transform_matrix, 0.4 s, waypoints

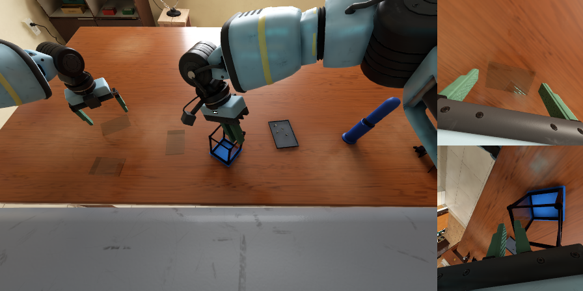R 440 -49 880, -30 -41 -86, 53 68 -51, 16. L 586 391 805, 0 0 -100, 49 -87 0, 110. Base. Head 0 60. Camera 185 0 1281, 50 0 -87, 0 -100 0
right matrix: -0.795 0.525 -0.303 0.440 0.606 0.684 -0.405 -0.049 -0.006 -0.506 -0.863 0.880; gripper: 0.016
left matrix: 0.872 0.490 -0.004 0.586 0.490 -0.872 -0.001 0.391 -0.003 -0.001 -1.000 0.805; gripper: 0.110
base: 0.000 0.000 0.000
head: 0.000 1.048

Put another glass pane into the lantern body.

right matrix: -0.795 0.547 -0.261 0.437 0.606 0.716 -0.346 -0.075 -0.003 -0.434 -0.901 0.925
left matrix: 0.876 0.483 -0.004 0.591 0.483 -0.876 -0.001 0.390 -0.004 -0.001 -1.000 0.779
head: -0.003 1.045
